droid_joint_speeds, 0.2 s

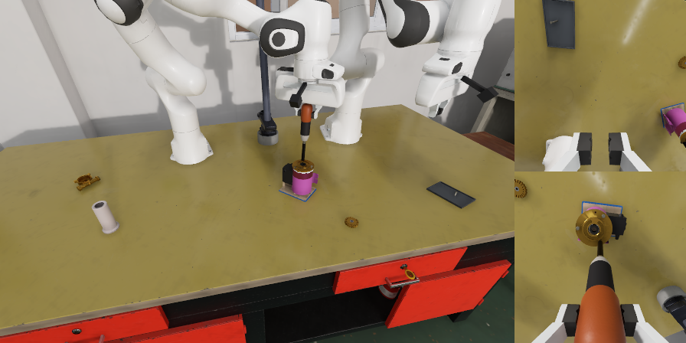R joints -39 31 96 128 -35 61 -62, 378 42 278, -1 0 -100, -65 -76 0, 34. L joints -15 -17 13 143 5 54 -163, 497 373 292, 1 0 -100, 38 -92 0, 14. Camera 1067 -222 563, -82 12 -56, 18 98 -4

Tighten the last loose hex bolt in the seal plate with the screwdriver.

[-0.13, 0.02, 0.22, -0.18, 0.09, 0.26, -0.07, 0.65, 0.00, 0.00, 0.00, 0.00, 0.00, 0.00, 0.00, 0.82]
